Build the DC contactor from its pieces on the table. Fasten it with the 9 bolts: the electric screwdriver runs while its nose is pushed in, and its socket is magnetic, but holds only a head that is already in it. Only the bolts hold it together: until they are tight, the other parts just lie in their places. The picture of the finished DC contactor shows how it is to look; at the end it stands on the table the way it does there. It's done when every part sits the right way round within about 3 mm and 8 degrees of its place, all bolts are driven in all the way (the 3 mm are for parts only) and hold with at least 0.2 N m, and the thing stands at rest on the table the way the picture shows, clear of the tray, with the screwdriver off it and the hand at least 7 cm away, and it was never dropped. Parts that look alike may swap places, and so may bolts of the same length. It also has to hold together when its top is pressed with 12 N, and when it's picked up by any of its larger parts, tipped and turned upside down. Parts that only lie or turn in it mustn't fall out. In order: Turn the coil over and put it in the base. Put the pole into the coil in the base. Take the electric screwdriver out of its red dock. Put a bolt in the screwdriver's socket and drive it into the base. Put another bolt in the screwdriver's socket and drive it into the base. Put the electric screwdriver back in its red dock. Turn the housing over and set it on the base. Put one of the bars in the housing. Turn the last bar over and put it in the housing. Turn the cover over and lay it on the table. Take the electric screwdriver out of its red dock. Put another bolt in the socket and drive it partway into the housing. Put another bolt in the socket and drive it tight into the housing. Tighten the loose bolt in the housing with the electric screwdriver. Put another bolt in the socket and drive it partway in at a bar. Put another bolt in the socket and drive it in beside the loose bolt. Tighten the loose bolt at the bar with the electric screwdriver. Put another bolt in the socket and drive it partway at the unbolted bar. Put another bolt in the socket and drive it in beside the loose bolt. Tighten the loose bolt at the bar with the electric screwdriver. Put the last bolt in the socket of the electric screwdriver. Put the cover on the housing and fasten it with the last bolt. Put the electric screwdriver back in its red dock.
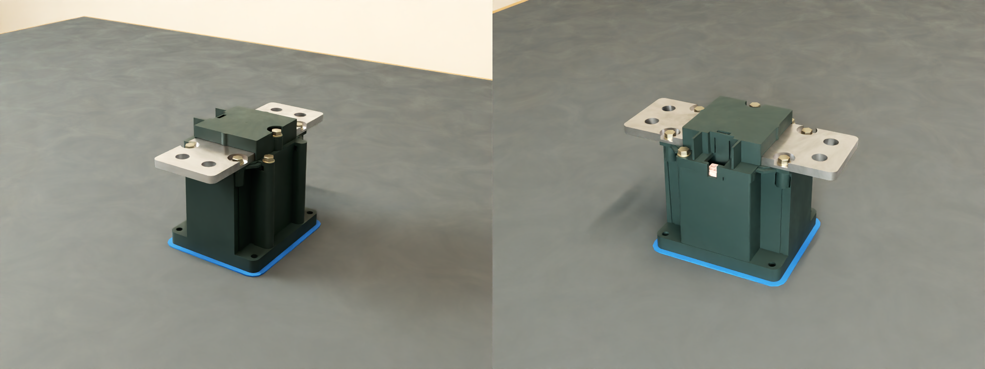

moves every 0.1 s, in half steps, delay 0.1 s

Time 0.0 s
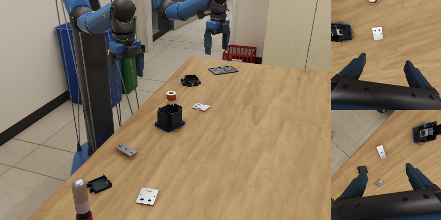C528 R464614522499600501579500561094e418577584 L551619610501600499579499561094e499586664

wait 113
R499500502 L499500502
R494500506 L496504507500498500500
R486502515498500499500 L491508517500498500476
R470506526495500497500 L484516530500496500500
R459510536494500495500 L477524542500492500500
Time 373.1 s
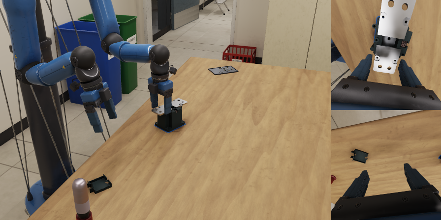C528 R447646500523597492536499593087e371616548 L491664560500600500568499427066e439612620

L500476500
L500456500
L500450500
L500458500
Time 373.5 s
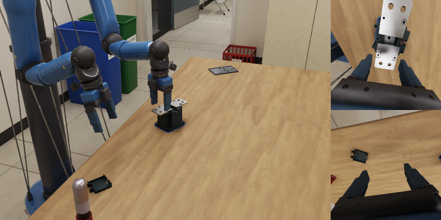C528 R447646500523597492536499593087e371616548 L491657560501600499568499427066e439612619

L499474502
hold
hold
hold
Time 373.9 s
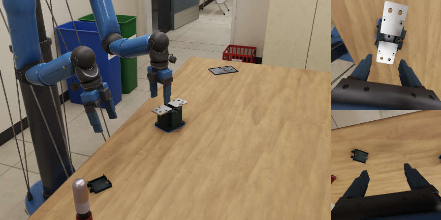C528 R447646500523597492536499593087e371616548 L491652561500600500568499427066e440612619

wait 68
R499502498500502500500 L501498502500498500500
R497506490501506504500 L501498510500490500500
R493512477504512507489 L502498520498480499500
R491520463507520510500 L502498533496470499500
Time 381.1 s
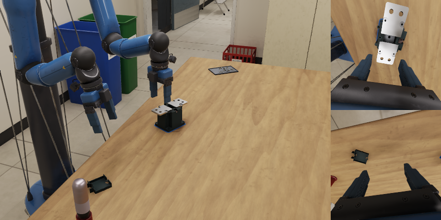C528 R446647499521597492539499592087e373617547 L491652562501600499572499431066e439612621

R487526452508528512500 L502498547494458500500
R484534442509534516500 L504494561491446499500
R483538438510536518500 L505492572491438497500
R485534446510532518500 L506492575491434497500
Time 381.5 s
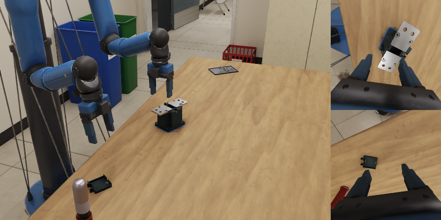C528 R443654487509599495559498581076e382617541 L492651574503600494592495460066e433615630

R489526457509526514500 L506492575491434499500
R491518471505518509500 L503490579491432499500
R495510483502510506500 L501490579491432497500
L503492579491432497500
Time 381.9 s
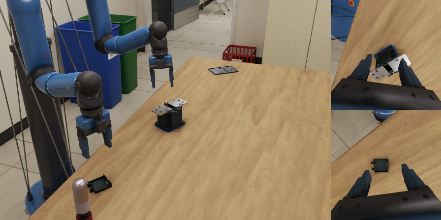C528 R441659479500600500572500570076e386617536 L493649589508599489600492505066e427617638

L506492580491432497500
R500500500 L506494582491432499500
R500500500500500500500 L506494580491434499500
L505492576491436497500
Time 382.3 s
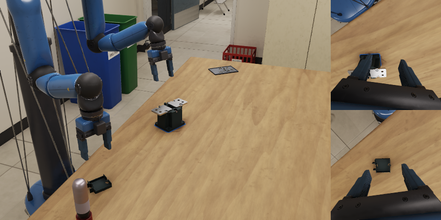C528 R441659478499600500573501568076e387617535 L495647607516598487583493556066e417617644

L503492570491440497500
L504494560493448498500
L504496547496460499500
L504496532498474499500
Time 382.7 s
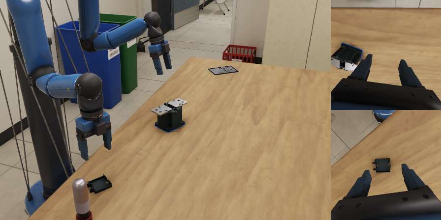C528 R441659478499600500573500568076e387617535 L496646624524597489546498589066e408616644

L503496518498484499500
L502498508
hold
hold
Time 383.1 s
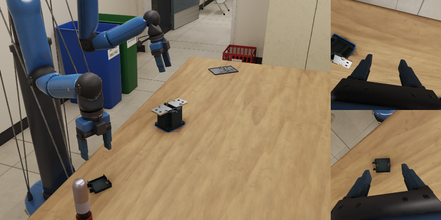C528 R441659478499600500573501568076e387617535 L496645628525596490537500593066e408616644

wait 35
R500502500500498500500
R501504498500492500500
R503508497500482500500
R503514497500470500500
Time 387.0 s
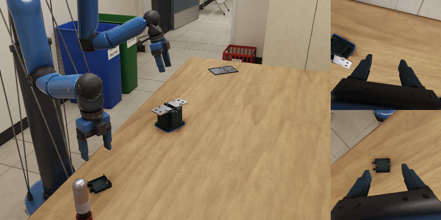C528 R441660478499600500571500570076e387617535 L496645628525596490537500593066e408616644

R505518496500458500500
R508522493500448500500
R508528493500440500500
R508530491500434500500
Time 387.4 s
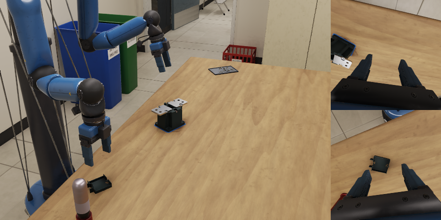C528 R442664477499600501546500589076e388617534 L496645628525596490537500593066e408616644

R508528491500432500500
R508528491499432498500
R506528492499434498500
R506526492500438500500
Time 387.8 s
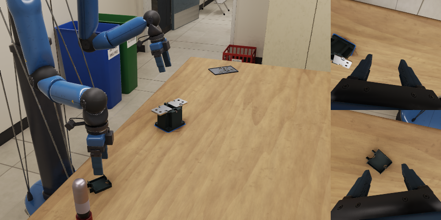C528 R444671475499600501496499600076e389616533 L496645628525596490537500593066e408616644

R506524492498442501500
R506520494498452501500
R505514496500464500500
R503510497500476500500
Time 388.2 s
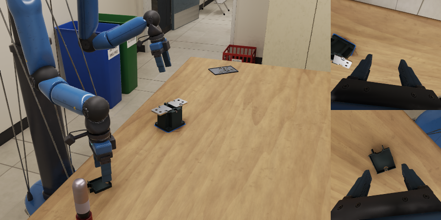C528 R445676474499600501454499589076e391616531 L496645628525596490537500593066e408616644

R499506498500486500500
R500502500
hold
hold
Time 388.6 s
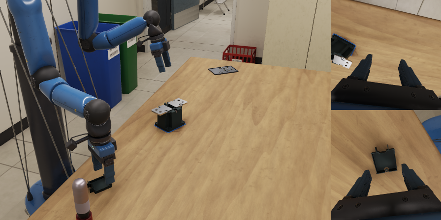C528 R446678473499600501443499582076e391616531 L496645628525596490537500593066e408616644

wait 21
R500500500
R500504500
R500510500499498498500
R500518500
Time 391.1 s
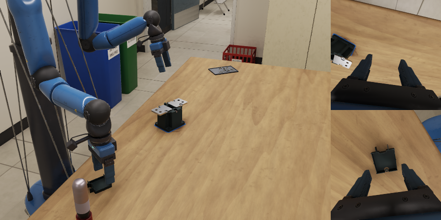C528 R446678473499600501443499582076e391616531 L496645628525596490537500593066e408616644

R498524501
R500522500
R500518500
R500514500
